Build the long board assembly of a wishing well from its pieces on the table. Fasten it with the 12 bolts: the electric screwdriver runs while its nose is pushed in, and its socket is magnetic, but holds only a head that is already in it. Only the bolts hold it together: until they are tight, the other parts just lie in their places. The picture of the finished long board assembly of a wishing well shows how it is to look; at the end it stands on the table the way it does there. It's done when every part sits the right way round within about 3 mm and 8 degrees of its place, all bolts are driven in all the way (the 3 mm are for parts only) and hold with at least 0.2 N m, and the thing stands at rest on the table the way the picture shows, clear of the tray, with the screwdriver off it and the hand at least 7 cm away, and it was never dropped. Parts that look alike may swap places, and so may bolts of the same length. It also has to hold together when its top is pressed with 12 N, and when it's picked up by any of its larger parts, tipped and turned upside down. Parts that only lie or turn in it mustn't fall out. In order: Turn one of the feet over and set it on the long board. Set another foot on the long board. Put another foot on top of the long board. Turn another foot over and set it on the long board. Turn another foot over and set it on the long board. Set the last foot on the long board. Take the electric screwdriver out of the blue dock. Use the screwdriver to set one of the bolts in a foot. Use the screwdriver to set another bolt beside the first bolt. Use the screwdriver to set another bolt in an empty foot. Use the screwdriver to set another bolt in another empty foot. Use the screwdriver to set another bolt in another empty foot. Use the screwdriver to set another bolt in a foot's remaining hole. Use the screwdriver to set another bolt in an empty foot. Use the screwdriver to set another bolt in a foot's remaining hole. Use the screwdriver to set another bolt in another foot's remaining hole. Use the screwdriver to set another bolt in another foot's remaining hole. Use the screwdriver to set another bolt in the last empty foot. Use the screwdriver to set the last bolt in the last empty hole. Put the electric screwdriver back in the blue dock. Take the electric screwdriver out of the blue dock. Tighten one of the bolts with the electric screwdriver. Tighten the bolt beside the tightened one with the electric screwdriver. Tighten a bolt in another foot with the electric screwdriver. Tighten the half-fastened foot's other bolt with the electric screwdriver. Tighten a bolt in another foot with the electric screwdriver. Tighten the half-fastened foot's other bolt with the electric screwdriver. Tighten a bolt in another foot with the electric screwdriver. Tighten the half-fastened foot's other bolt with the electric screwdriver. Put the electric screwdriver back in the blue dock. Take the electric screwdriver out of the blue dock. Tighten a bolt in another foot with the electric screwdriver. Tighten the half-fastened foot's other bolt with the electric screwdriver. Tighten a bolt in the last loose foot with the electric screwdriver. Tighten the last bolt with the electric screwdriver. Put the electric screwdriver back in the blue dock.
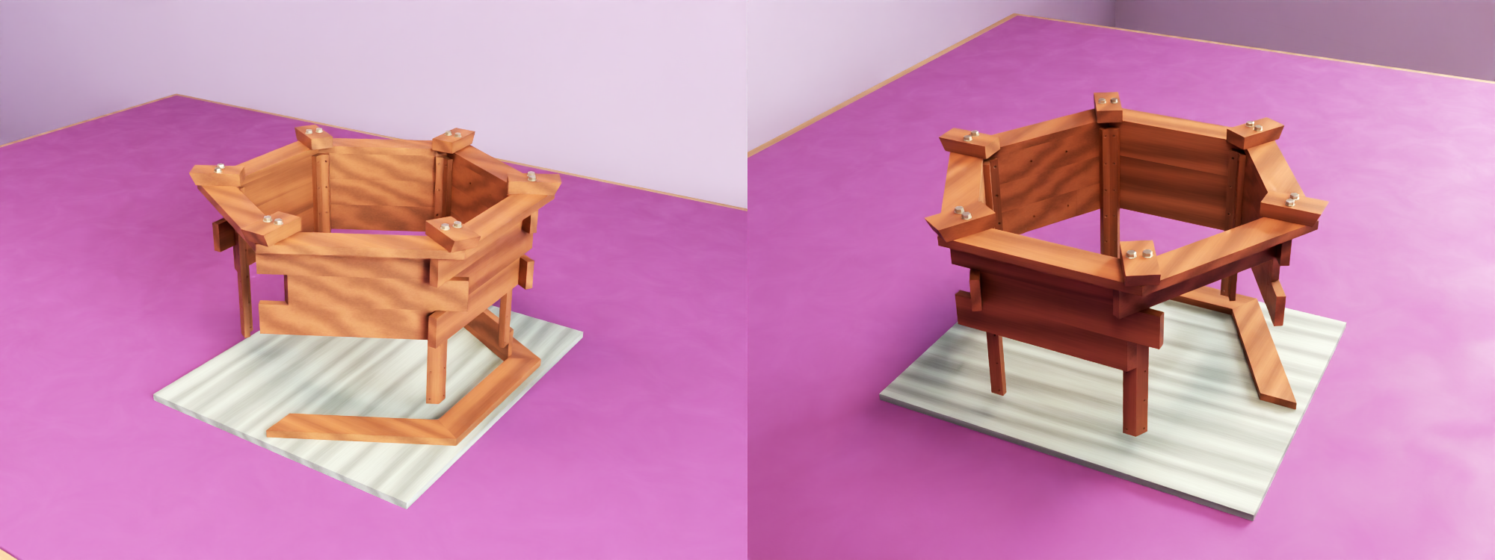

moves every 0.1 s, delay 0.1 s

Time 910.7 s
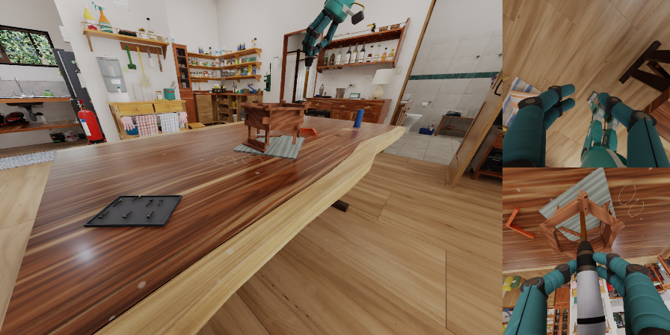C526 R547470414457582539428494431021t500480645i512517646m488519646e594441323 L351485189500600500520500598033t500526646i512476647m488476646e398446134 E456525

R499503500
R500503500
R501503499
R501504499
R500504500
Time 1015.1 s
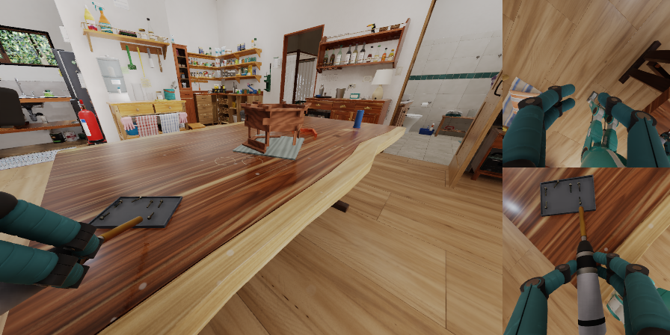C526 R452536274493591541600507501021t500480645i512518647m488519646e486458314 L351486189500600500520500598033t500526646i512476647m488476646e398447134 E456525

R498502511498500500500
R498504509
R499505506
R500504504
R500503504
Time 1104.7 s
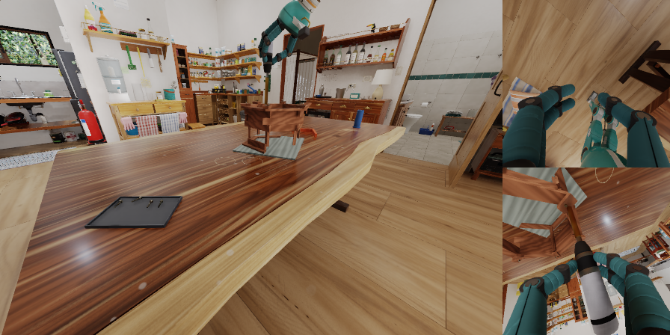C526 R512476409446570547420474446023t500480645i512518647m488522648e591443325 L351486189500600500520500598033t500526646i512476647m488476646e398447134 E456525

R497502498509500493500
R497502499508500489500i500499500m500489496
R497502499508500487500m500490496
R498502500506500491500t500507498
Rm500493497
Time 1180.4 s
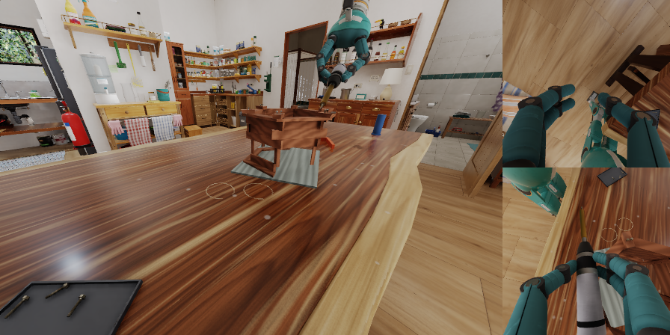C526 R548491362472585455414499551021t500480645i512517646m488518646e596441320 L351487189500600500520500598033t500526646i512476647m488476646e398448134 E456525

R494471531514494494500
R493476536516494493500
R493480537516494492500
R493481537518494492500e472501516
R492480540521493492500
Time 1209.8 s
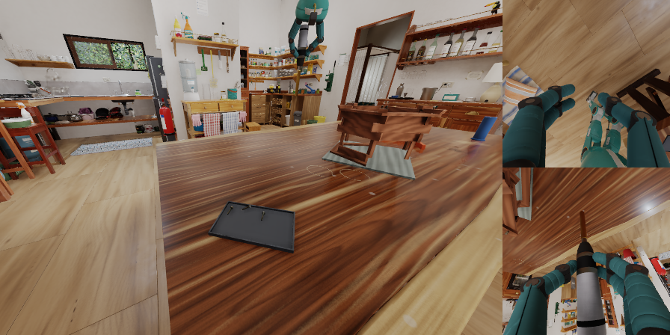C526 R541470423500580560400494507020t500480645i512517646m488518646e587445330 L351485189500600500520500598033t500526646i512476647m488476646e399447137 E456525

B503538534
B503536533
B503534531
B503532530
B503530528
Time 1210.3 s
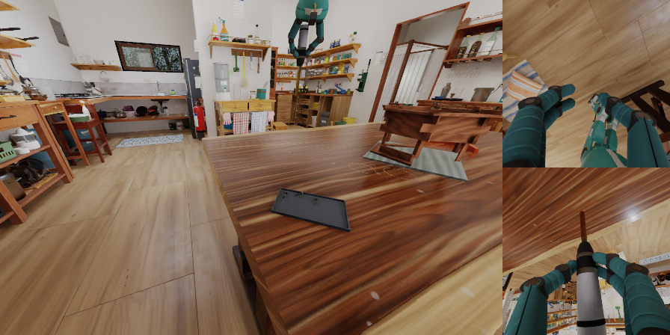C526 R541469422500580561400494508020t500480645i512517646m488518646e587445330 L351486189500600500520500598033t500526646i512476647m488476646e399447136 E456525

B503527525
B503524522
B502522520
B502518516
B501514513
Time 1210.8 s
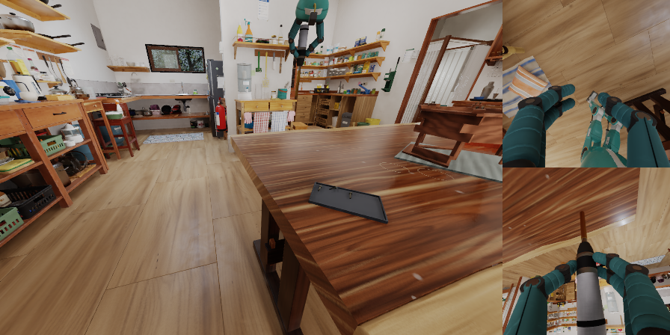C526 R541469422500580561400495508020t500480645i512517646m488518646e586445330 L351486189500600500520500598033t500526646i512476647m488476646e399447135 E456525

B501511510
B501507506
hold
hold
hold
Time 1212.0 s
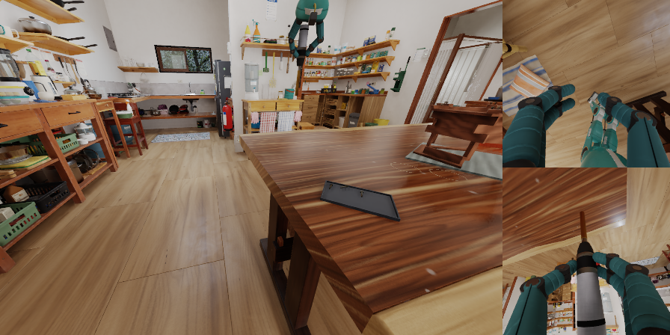C526 R541469422500580561400494507020t500480645i512517646m488518646e584445330 L351486189500600500520500598033t500526646i512476647m488476646e398447134 E456525

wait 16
R500498499
R502491497498501500500
R505485493495502500500
R511499484488505500500
R517518477482508501500
R522531474478509502500
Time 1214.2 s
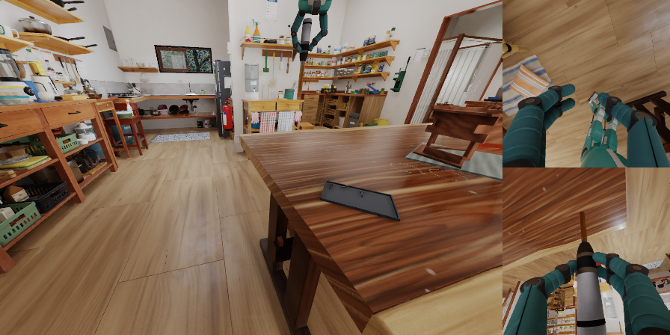C526 R543467419502585553401495512020t500480645i512517646m488518646e582444331 L351486189500600500520500598033t500526646i512476647m488476646e398447134 E456525

R525535473477510502500
R525536473478510503500
R524536473480509504500
R525536473481508504500
R527537472481508505500
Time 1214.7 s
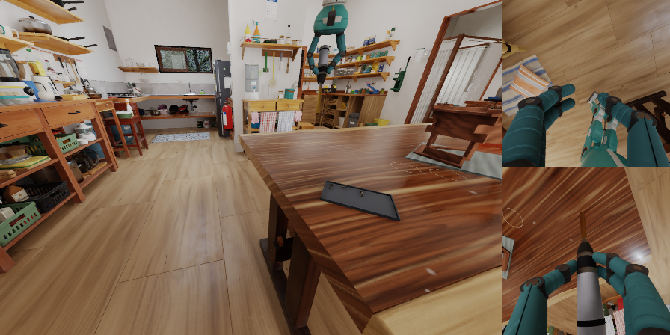C526 R556486404504599515405499530020t500480645i512517646m488518646e586446329 L351486189500600500520500598033t500526646i512476647m488476646e398447134 E456525

R526536473482508505500
R526536474483507505500
R526536474484507505500
R526535473485507506500
R524535473486507506500
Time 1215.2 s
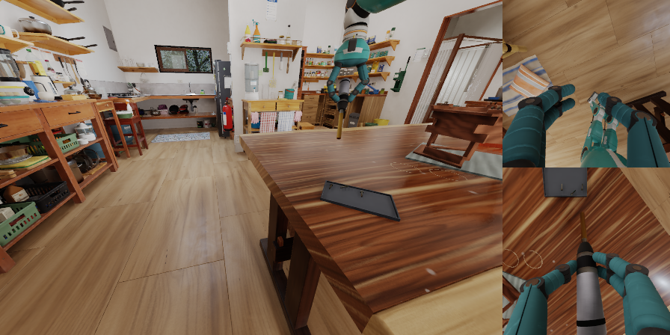C526 R570507388495598482410503543020t500481645i512517646m488518646e591447326 L351486189500600500520500598033t500526646i512476647m488476646e398447134 E456525

R523535473486506506500
R521533476487506506500
R518530480489505505500
R514527484492504504500
R510525489494503503500
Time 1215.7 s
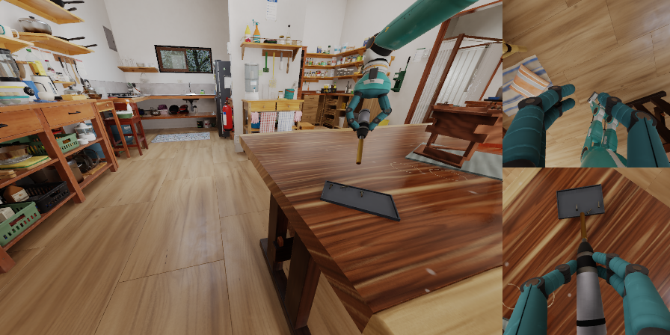C526 R582525375481590460415505552020t500481645i512517646m488518646e593452326 L351486189500600500520500598033t500526646i512476647m488476646e398447134 E456525

R506520494496501501500
R502514497
R500507499
R500502499
hold
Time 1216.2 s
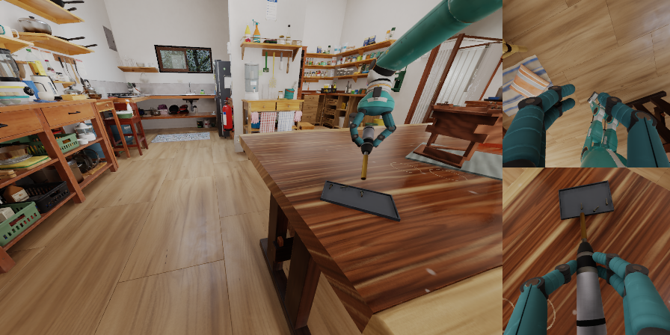C526 R585535371478587455416506554020t500481645i512517646m488518646e593458328 L351486189500600500520500598033t500526646i512476647m488476646e398447134 E456525

hold
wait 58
Rt500524490
hold
hold
Rt500524489
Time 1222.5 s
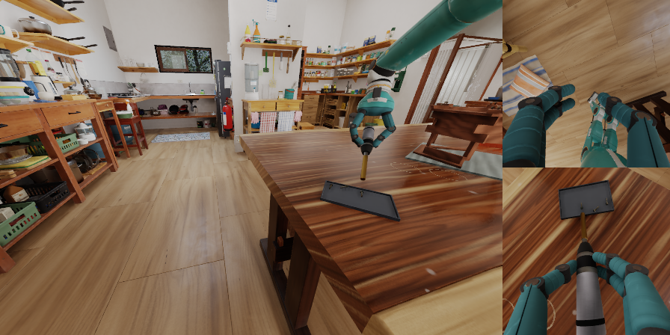C526 R585535371478587455416506554020t500480645i512517646m488518646e593457328 L351486189500600500520500598033t500526646i512476647m488476646e398447134 E456525

hold
hold
hold
hold
hold
hold
hold
Rt500525489
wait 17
R499500499
R498501496
R496501493
R495502490
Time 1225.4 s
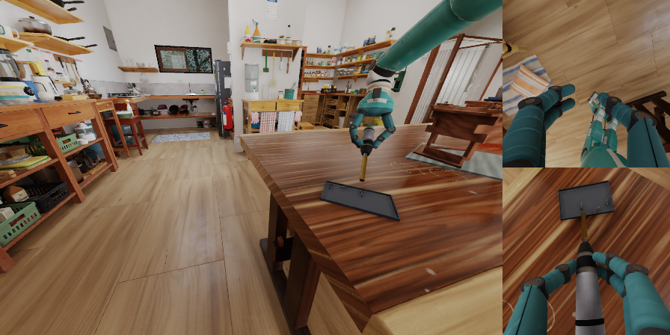C526 R584535370478587455416506554020t500480645i512517646m488518646e593457327 L351486189500600500520500598033t500526646i512476647m488476646e398447134 E456525

R495503490
R497504492
R497504494
R497504495500501501500
R498503496
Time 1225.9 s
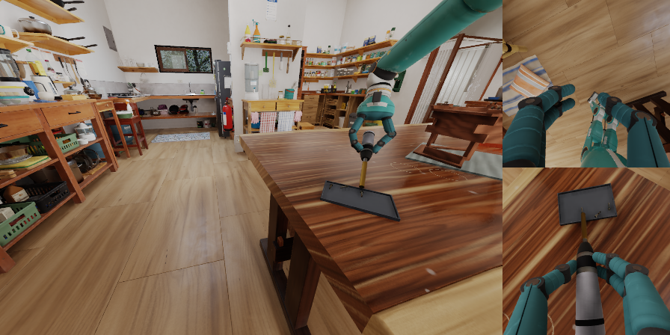C526 R582538366478587455416506554020t500480645i512517646m488518646e595453325 L351486189500600500520500598033t500526646i512476647m488476646e398447134 E456525

R499502496500500500500
R498501496
R499501497
R499501499
R499501499
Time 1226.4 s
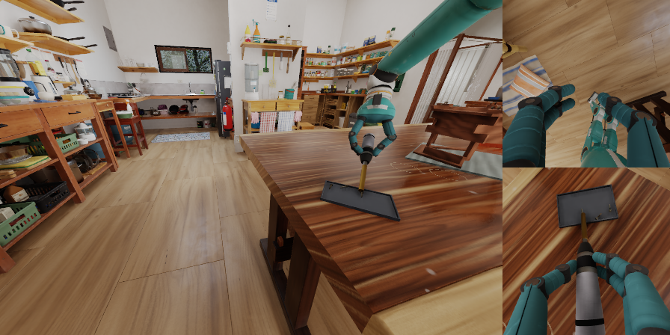C526 R581539364477587455416506554020t500480645i512517646m488518646e596452325 L351486189500600500520500598033t500526646i512476647m488476646e398447134 E456525

R499501499
R500501499
R498497497503500498500
R494489491510500494500
R492482487515500492500t500525488
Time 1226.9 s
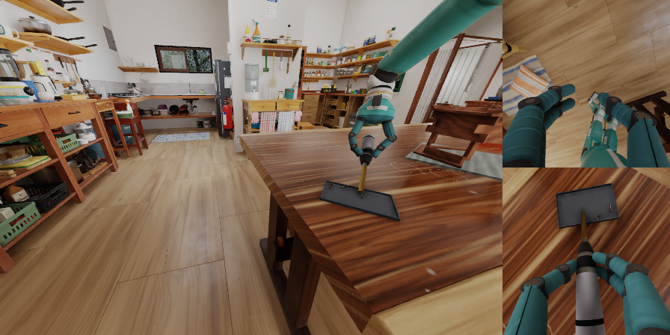C526 R580539363479589459416506555020t500480645i512517646m488518646e596450324 L351485189500600500520500598033t500526646i512476647m488476646e398447134 E456525

R492481485515500492500e511460471
R493486488512500494500
R496493493
R499498496
R498499497
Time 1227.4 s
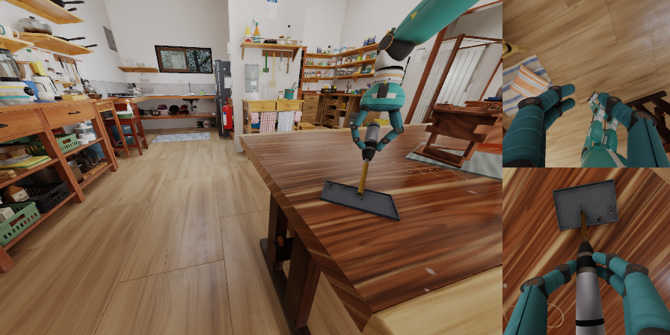C526 R577533357489597477417503555020t500480645i512517646m488518646e601433312 L351486189500600500520500598033t500526646i512476647m488476646e398447134 E456525

R497499496
R497499494
R496499492
R496499491
R495499491
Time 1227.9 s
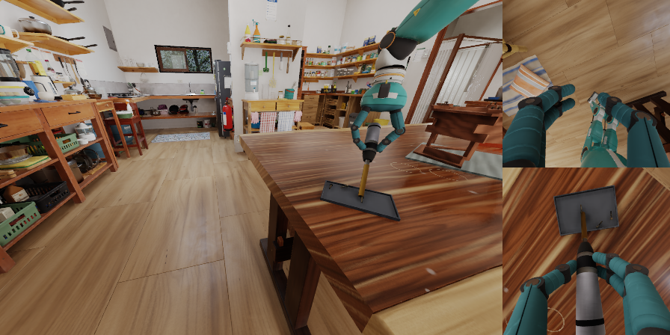C526 R576532354489597477417503555020t500480645i512517646m488518646e601431311 L351485189500600500520500598033t500526646i512476647m488476646e398447134 E456525

R495498492
R497501495498500501500
R501507502493500504500
R504512507489500506500
R504514508488500506500
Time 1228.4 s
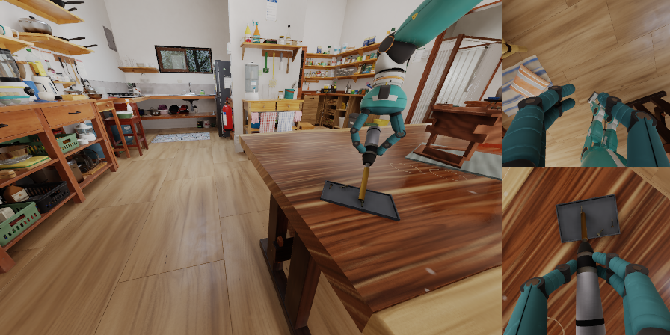C526 R575534352485594471417504555020t500480645i512517646m488518646e601432312 L351486189500600500520500598033t500526646i512476647m488476646e398447134 E456525

R503513506489500506500
R503510504491500505500i500482493
R502507503494500503500
hold
hold
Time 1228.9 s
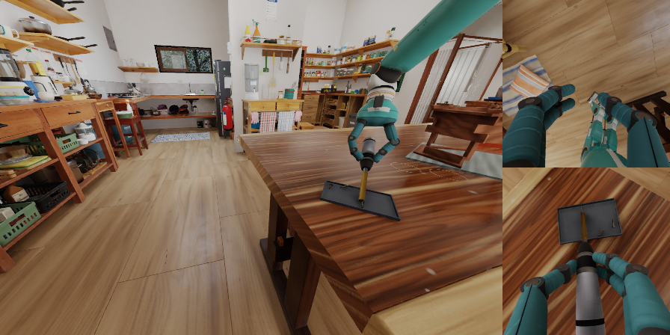C526 R576540354477587455416506554020t500480645i512517646m488518646e598445321 L351485189500600500520500598033t500526646i512476647m488476646e398447134 E456525

hold
hold
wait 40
R500500499
R500500498
R500499498
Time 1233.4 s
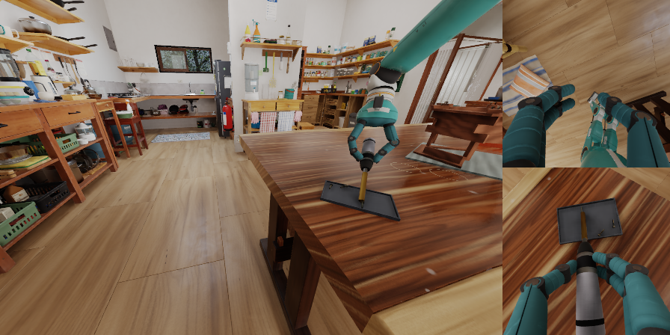C526 R576540354477587456416506554020t500480645i512517646m488518646e598445321 L351485189500600500520500598033t500526646i512476647m488476646e398447134 E456525

R500499498
R500500498
R499500498
R499499498
R499499498
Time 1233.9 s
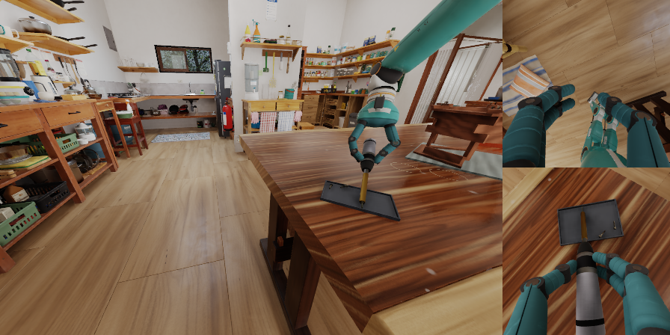C526 R576540353477587456416506554020t500480645i512517646m488518646e598444320 L351485189500600500520500598033t500526646i512476647m488476646e398447134 E456525

hold
R500500499
R500500498
R499499498
hold
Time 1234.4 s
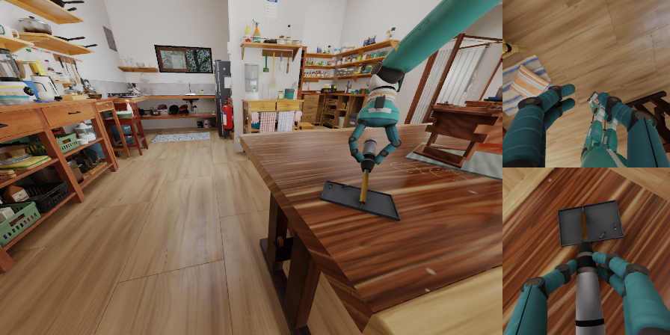C526 R575540352477587456416506554020t500480645i512517646m488518646e598444320 L351485189500600500520500598033t500526646i512476647m488476646e398447134 E456525

R499500498
hold
Rt500525488
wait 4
R499500499
hold
R498500499499500500500
R499501499
R499502500498500500500
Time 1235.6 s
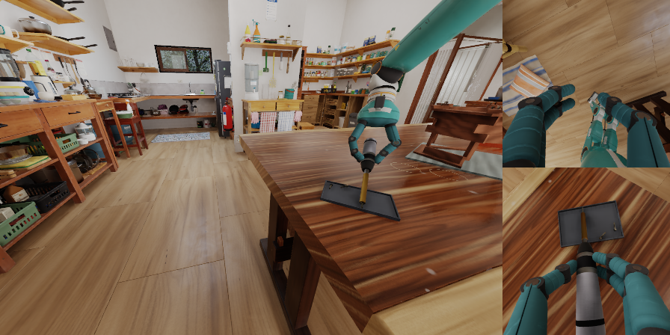C526 R575540352477587455416506555020t500480645i512517646m488518646e598443320 L351485189500600500520500598033t500526646i512476647m488476646e398447134 E456525

R500504500496501499500
R500504500493503495500
R500504500493503496500
R500504500498499504500i500483493
R501504499503496510500
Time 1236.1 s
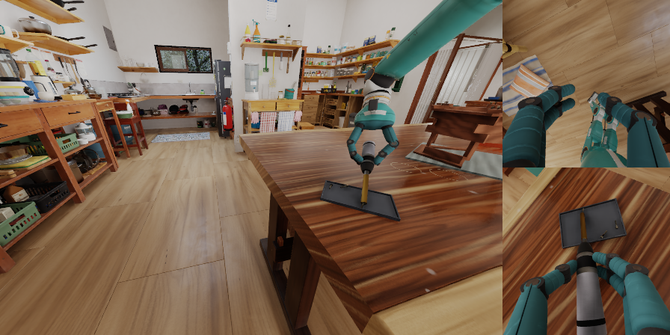C526 R576541353479583449418514556020t500481645i512517646m488518646e597448323 L351485189500600500520500598033t500526646i512476647m488476646e398447134 E456525

R501503499505495513500
R500503499503496510500
R499504499497499502500
R498505500493502496500
R498505500493502496500
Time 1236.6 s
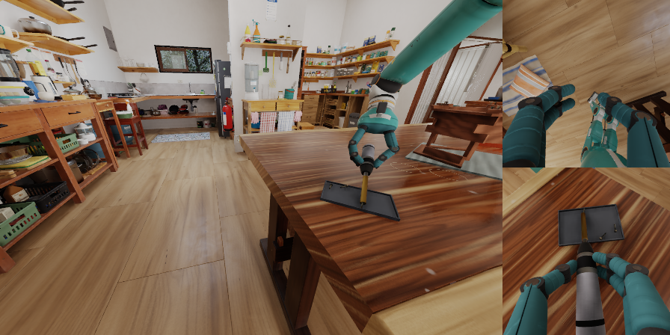C526 R576543353471581449415502552020t500481645i512517646m488518646e597450323 L351485189500600500520500598033t500526646i512476647m488476646e398447134 E456525

R499504499495501498500
hold
hold
R500500499
R500499501
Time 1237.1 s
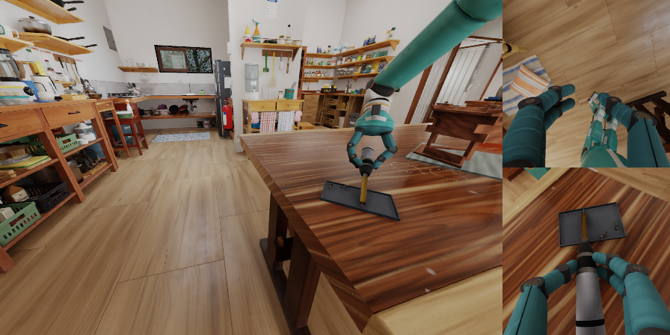C526 R576544354472579445416508554020t500481645i512517646m488518646e595454325 L351485189500600500520500598033t500526646i512476647m488476646e398447134 E456525

R501497502
R502494505
R502493508
R501493512
R500492516
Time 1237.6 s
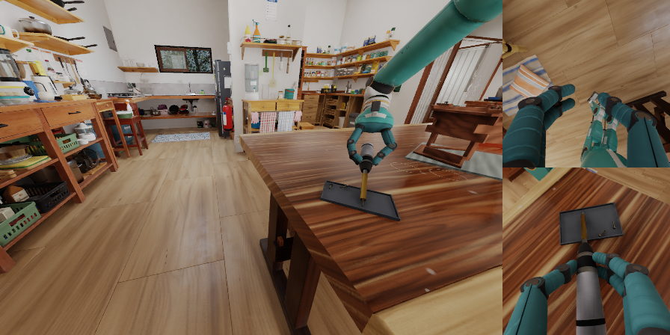C526 R577542356472578445416508553020t500481645i512517646m488518646e595455326 L351485189500600500520500598033t500526646i512476647m488476646e398447134 E456525

R500493515
R500497508
hold
hold
hold
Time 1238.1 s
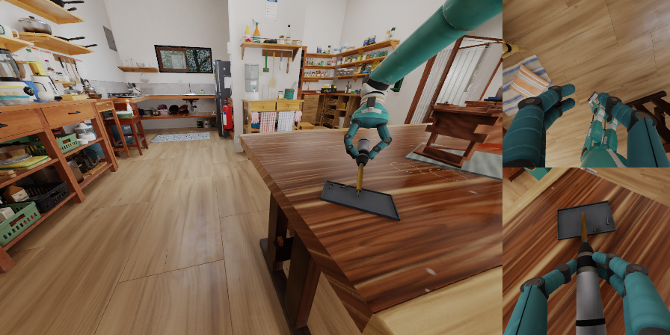C526 R577540361472579445416508553020t500481645i512517646m488518646e593458328 L351485189500600500520500598033t500526646i512476647m488476646e398447134 E456525

hold
hold
R500499500
hold
hold
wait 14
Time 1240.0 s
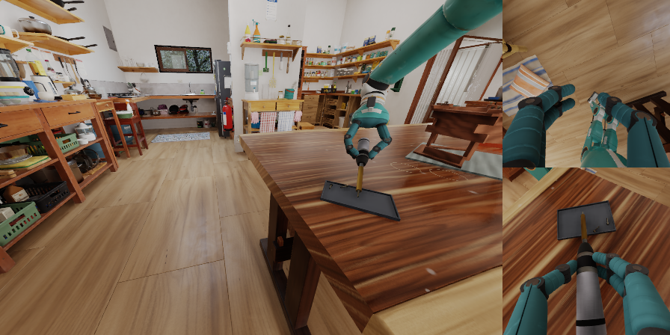C526 R577540361472579445416508553020t500481645i512517646m488518646e593458328 L351485189500600500520500598033t500526646i512476647m488476646e398447134 E456525

hold
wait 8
Ri500483494
hold
hold
hold
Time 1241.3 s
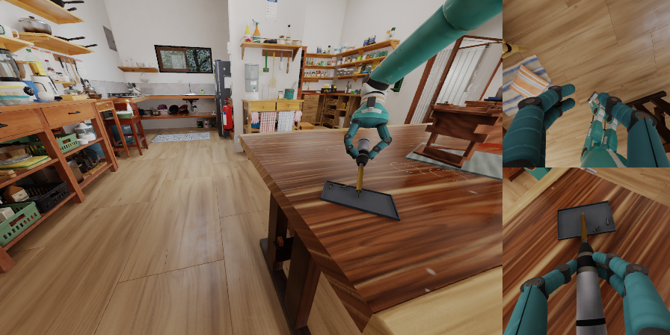C526 R577540361472579445416508553020t500481645i512517646m488518646e593458328 L351485189500600500520500598033t500526646i512476647m488476646e398447134 E456525

hold
hold
hold
hold
hold
hold
hold
hold
hold
hold
hold
hold
hold
hold
hold
Ri500482493
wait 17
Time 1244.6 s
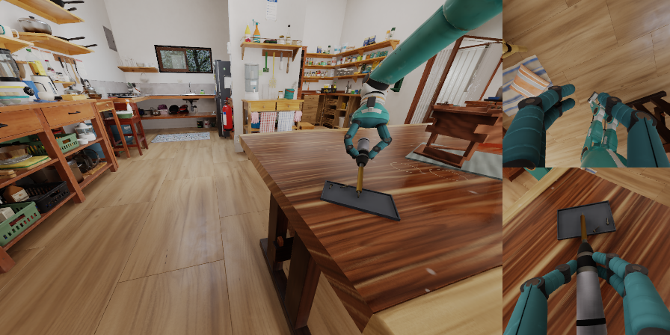C526 R577540361472579445416508553020t500481645i512517646m488518646e593458328 L351485189500600500520500598033t500526646i512476647m488476646e398447134 E456525

hold
hold
hold
hold
hold
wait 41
